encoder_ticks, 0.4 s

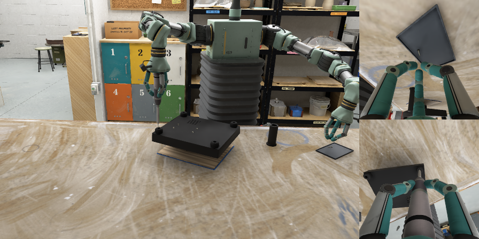R joints 113 51 -120 66 -106 100 -37, 569 -470 283, 4 -3 -100, -96 -29 -3, 23, tips 0 -18 147, 17 10 146, -18 11 146. L joints 70 38 -81 50 -111 92 4, 597 323 58, -4 -27 -96, 92 36 -14, 9, tips 0 12 146, 11 -6 146, -11 -6 147. Torso joints 389. Base. Camera 1737 -536 641, -92 12 -38, 13 99 1
3332,2629,683,2803,846,3188,1628,23,0,-18,147,17,10,146,-18,11,146,2848,2479,1123,2618,790,3090,2091,9,0,12,146,11,-6,146,-11,-6,147,389,0,0,2048

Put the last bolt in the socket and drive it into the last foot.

3335,2640,685,2830,841,3182,1649,23,2,11,130,-22,-11,110,22,-9,114,2844,2474,1122,2608,791,3088,2080,9,0,12,146,11,-6,146,-11,-6,147,389,0,0,2048
